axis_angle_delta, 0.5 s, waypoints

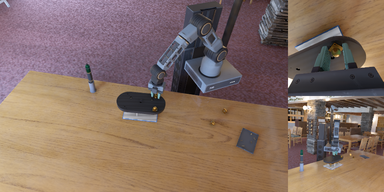R 147 -451 122, 0 1 -100, 68 74 0, 32. Base. Camera 969 -854 1088, -63 25 -73, 35 94 1

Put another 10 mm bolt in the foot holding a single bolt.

position: 0.0 0.1 2.4
base: 0.0 0.0 0.0
